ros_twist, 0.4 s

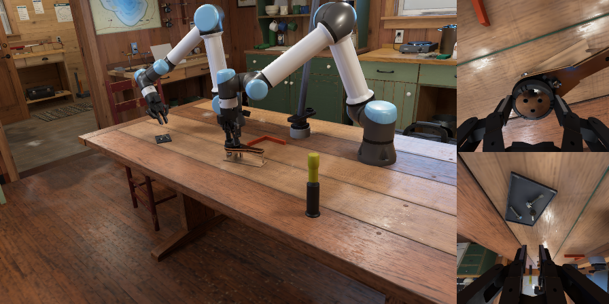R 429 -564 106, 7 63 -77, -99 11 0, 20. L 416 -60 100, -4 -1 -100, 29 96 -2, 65. Camera 1416 995 641, -63 -68 -38, -71 70 -8

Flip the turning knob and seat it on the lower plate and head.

right_twist: {linear: {x: 0.000, y: 0.000, z: 0.000}, angular: {x: 0.00, y: 0.00, z: 0.00}}
right_gripper: {position: 0.020}
left_twist: {linear: {x: 0.001, y: 0.000, z: -0.004}, angular: {x: 0.00, y: -0.08, z: 0.00}}
left_gripper: {position: 0.050}
